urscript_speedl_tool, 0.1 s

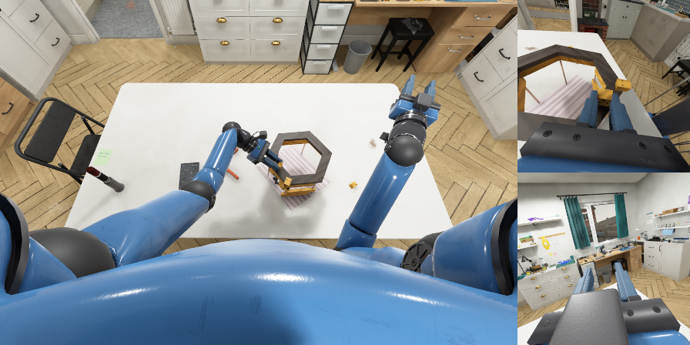R 439 407 464, 42 -8 90, 91 0 -42, 40. L 76 752 403, 79 49 -36, -41 -1 -91, 24. Base. Head 0 64. Camera 975, 0 90 44, 100 0 0

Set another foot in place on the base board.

speedl(in_tool([0.000, 0.000, 0.000, 0.00, 0.00, 0.00]), a=5) # right
rq_move(145) # right
speedl(in_tool([-0.018, -0.003, 0.009, -0.02, -0.02, 0.06]), a=5) # left
rq_move(255) # left
set_base([0.000, 0.000, 0.00])
set_head([0.00, 0.00])
